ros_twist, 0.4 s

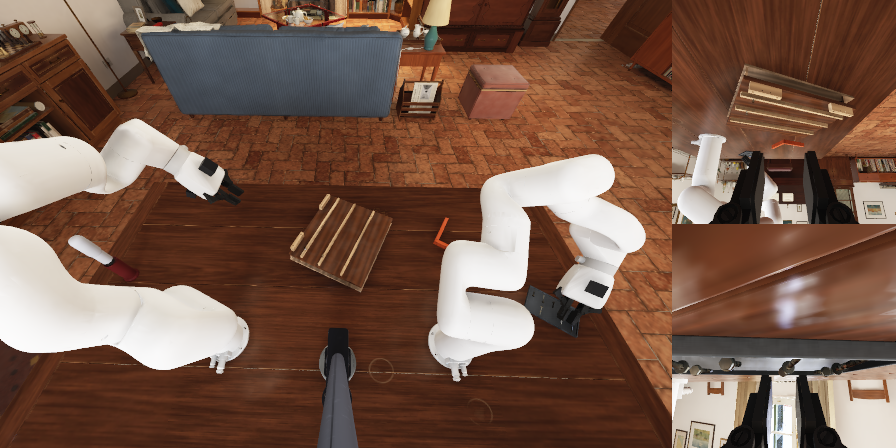R 148 -698 35, -67 36 -65, -48 -88 0, 18. L 414 328 250, 0 -64 -77, 100 0 0, 30. Camera -87 2 799, 59 2 -81, 3 -100 0

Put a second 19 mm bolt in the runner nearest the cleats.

right_twist: {linear: {x: 0.000, y: 0.000, z: -0.006}, angular: {x: 0.00, y: 0.00, z: 0.00}}
right_gripper: {position: 0.018}
left_twist: {linear: {x: 0.000, y: 0.000, z: 0.000}, angular: {x: 0.00, y: 0.00, z: 0.00}}
left_gripper: {position: 0.030}
